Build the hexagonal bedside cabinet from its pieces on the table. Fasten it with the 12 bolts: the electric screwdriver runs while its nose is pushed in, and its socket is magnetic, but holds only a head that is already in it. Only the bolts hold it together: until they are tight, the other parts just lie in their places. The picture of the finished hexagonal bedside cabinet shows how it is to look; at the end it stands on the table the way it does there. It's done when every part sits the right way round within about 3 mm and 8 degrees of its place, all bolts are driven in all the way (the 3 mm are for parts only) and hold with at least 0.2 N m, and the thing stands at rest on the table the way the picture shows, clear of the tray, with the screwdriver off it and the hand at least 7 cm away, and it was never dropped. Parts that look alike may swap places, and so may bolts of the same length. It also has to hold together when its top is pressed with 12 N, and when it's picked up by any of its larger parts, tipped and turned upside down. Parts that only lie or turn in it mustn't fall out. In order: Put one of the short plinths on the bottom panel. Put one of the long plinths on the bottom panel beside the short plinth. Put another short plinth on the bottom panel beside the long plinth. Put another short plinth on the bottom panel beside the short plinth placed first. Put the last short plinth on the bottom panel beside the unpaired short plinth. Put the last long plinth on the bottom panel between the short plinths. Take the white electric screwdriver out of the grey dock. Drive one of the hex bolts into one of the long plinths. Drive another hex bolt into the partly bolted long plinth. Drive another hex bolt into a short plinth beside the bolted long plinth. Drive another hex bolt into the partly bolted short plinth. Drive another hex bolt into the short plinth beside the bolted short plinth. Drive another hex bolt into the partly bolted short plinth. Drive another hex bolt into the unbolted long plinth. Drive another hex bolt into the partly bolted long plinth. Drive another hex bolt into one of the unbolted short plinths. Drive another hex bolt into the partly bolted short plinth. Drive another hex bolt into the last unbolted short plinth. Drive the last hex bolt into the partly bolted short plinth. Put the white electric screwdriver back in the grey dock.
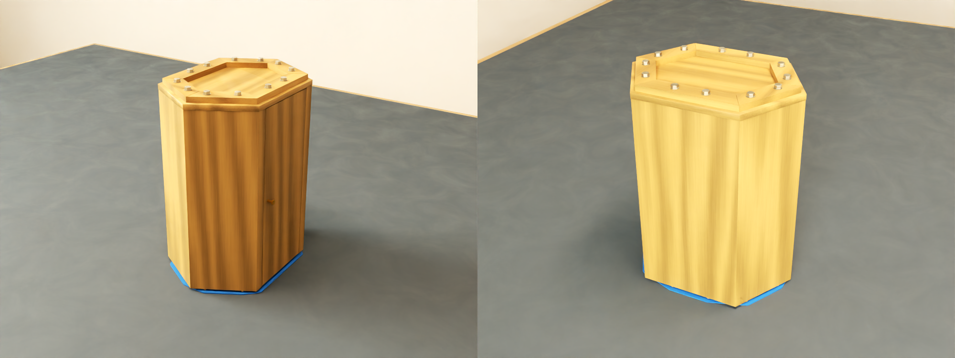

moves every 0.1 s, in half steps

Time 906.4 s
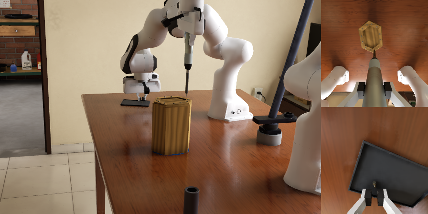C517 R479655780500600500404500470010e520532697 L527556630499600500475500597031e640498587

R500512500 L498504500
R500508500 L500504500
L500506500
L500508498
R500502500 L500508498
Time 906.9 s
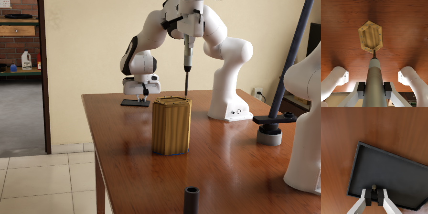C517 R479656780500600500404500473010e519534697 L527558630499600500475500597031e639498587

L500504498
hold
hold
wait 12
L500500500
R500498500 L500504500
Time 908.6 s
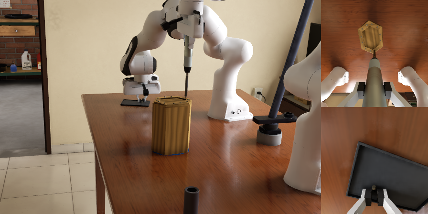C517 R479657780500600500404500473010e519534697 L527558630499600500475499597031e639498587

L500508500
R500498500500500500497 L500508500
L500506500
L500508498
R500500500500500500497 L500508498
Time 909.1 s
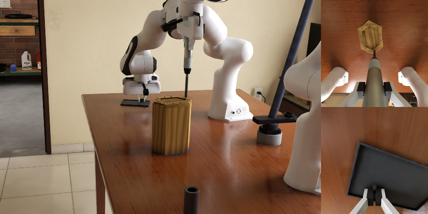C517 R479656780500600500404500473002e520534697 L527560630499600501475499597031e639498587

hold
L500506500
hold
L500508500
R500500500500500500507
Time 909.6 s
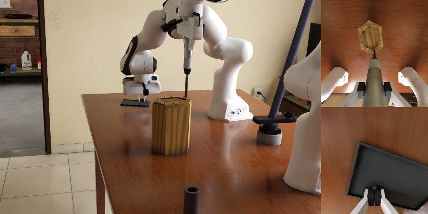C517 R479656780500600500404500473002e520534697 L527560630500600500475499597031e639498586

L500508500
hold
hold
hold
R500496500
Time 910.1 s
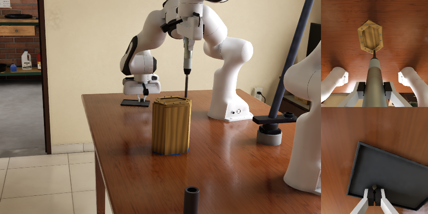C517 R479656780500600500404500473002e520534697 L527560630500600500475500597031e639498586

R502486500 L502508500
R502470496
R501452490496500498500
R503442472488500497500 L500508498
R509440449477502494500
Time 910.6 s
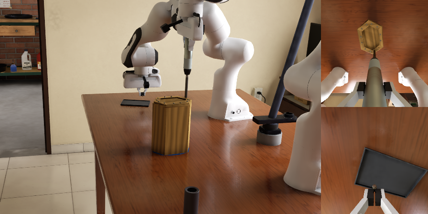C517 R480645776501600495404500473002e525527696 L527560630500600500475500597031e639498587

R513442426469500491500 L500508498
R517442414465500489500
R521446407463500490500
R524454403461500488500 L500506500
R524458401461500488500
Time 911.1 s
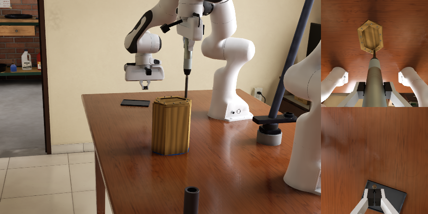C517 R485632753509593464403500474002e541511699 L527560630500600500475500597031e638498586

R524460399461500488500
R524462395461500490500
R523464393461498490500 L502506500
R519464390461500490500
R517464390461500490500
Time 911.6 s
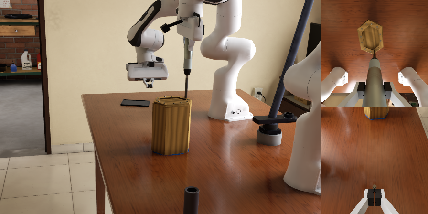C517 R490622725516575436403500475002e552502707 L527560630499600500475500597031e639498587

R519464390461500490500e523480532
R521462391461500490500
R521458393461500490500
R519458394461500490500e514486535 L500506498
R520462396461500490500
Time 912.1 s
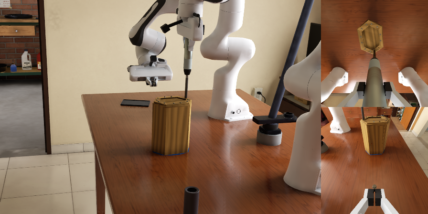C517 R495613700522550416403500475002e558497716 L527561630499600500475500597031e639498587

R524466395461500492500
R526468395461500492500
R525472393463500490500 L502508500
R527474393463500490500
R528474395463502490500
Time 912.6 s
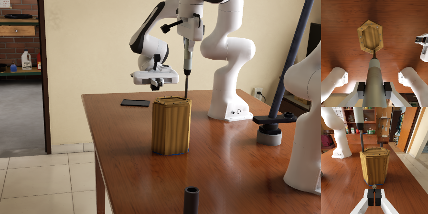C517 R502605672525518405403500474002e557498714 L527561630499600500475500597031e639498587

R525478407469502491500
R518486424479502494500 L500508500
R515492444488500497500 L500508500
R510496463
R506498479
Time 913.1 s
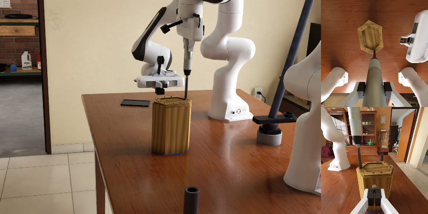C517 R507602654526501403403500474002e557501706 L527561630500600500475500597031e639498587

hold
hold
R500500500
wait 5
L500504498
L500496498
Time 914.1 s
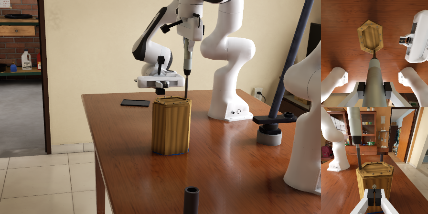C517 R507602653526501403403500474002e558500706 L527561630500600500475500597031e639498586

L502486498e507504507
L502474500
L500458502
L488456505
L477464510
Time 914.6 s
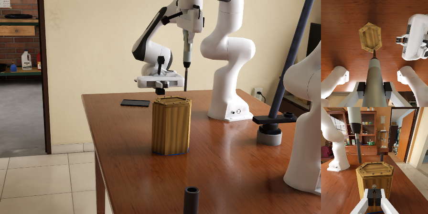C517 R507602653526501403403500474002e557500706 L526553631499600500475500597031e639498587

L460476522
L447486533500500500500
L444496540
L444502542500500500500
L450500541
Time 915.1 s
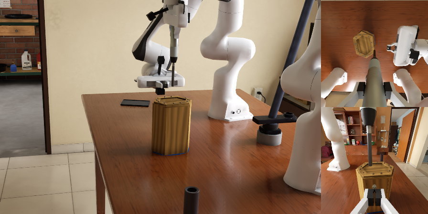C517 R507602653525501403403500475002e558500706 L513551640500600498474502597031e617495579

L460492540504502502500
L468492541
L482500540
L491504529
L498500518
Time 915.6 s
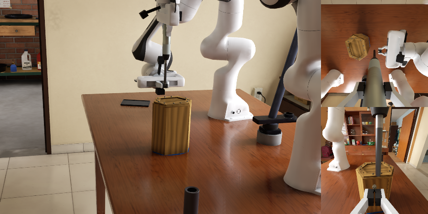C517 R507602653526501403403500474002e558500706 L507550648500600500475500597031e592499564

L501500508500500500500
hold
hold
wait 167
R500500498e499496510
R499502494504500502500
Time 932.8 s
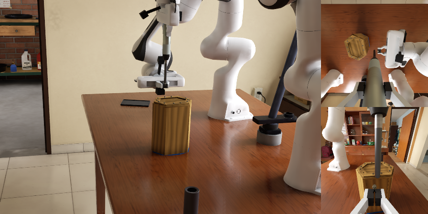C517 R507602653525501403403500475002e557500706 L507550649499600500475500597031e591500564

R499502488510500503500
R498500484517500504500
R498500482519502504500
R500500484515502505500
R501500490510500503500
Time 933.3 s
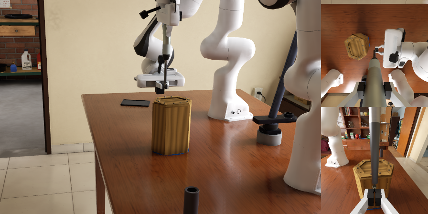C517 R507602649525512404403500475002e561497715 L507550649499600500475500597031e591500564

R500496496
R498492498
R500492500
R500492500
R500492502 L500498500
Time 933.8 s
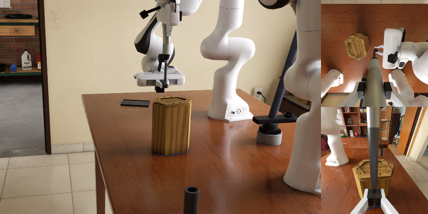C517 R507601649525515404403500475002e561496719 L507550649500600500475500597031e591500564

R500490500
R498490500496500500500
R498492500492500499507
R500492500490500497500
R500492500492500497500
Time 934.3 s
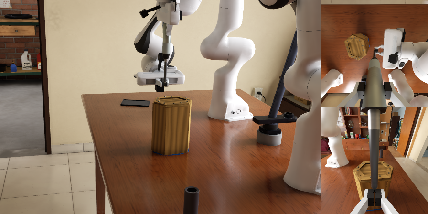C517 R507599649525512404403500475002e561496718 L507550649499600500475500597031e592499564

hold
R500498500
R500504500
R502506500
hold
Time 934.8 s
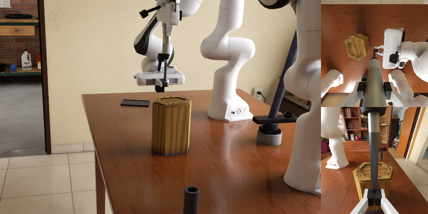C517 R507600649525510404403500475002e561497716 L507550649499600500475500597031e592499564

hold
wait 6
R500500500500500500515
R500500500500500500507
hold
hold
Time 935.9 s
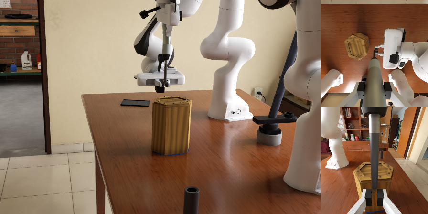C517 R507600649525510404403500475009e561497715 L507550649500600500475500597031e591500564

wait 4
R498500502
R497500508
R494500519
R487500533498500500500 L506498495
R481500546 L511500489
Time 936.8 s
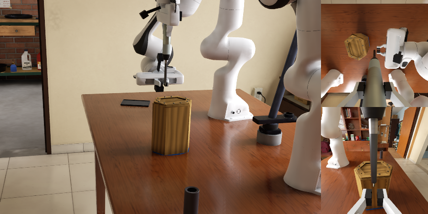C517 R506600652525509404403500475009e560497715 L507550648500600500475500597031e592499564

R468502561494500499500e475516466 L522502480
R461506568492500497500 L531512473
R468508558492500497500 L535516470e621478582
R478506540492500499500 L533514469
R483504530492500499500 L531498465
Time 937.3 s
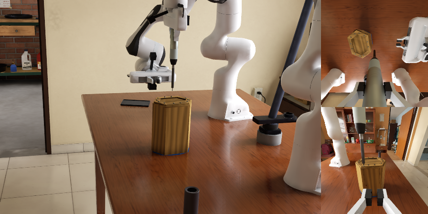C517 R498601667525504403403499475009e552502706 L515554642500600501476499597031e616494577

R486504525 L532504463
R490502519496500498500 L533506467
R495500511 L526506475
L516504482
hold
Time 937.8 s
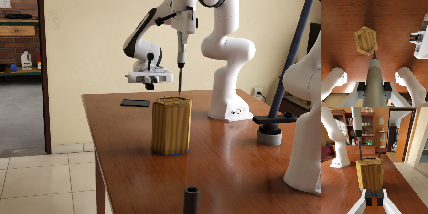C517 R496601671525501403403500475009e548505703 L521555635499600500475499597031e631496584

hold
L500498500
hold
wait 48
L500502502
L500504502
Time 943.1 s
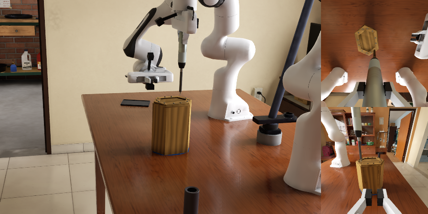C517 R496601671525501403403500475009e548505703 L522555635499600500475500597031e631496584

L500506500
L500506500
L500508500
L500508500
hold
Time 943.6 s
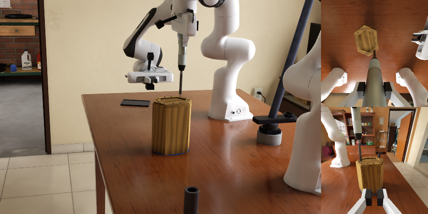C517 R496601671525501403403500475009e548505703 L522558635499600500475500597031e631496584

L500502500
hold
hold
hold
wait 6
L502500500
